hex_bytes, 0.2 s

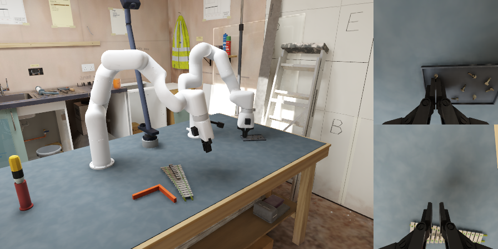R 87 485 1128, 19 98 8, 39 0 -92, 13. L 369 586 1555, -3 100 0, 100 3 -1, 2. Camera 613, -1 31 95, 100 2 0

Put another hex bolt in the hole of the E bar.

800800800800800800D9E7FC7FC7C7800800800FFF
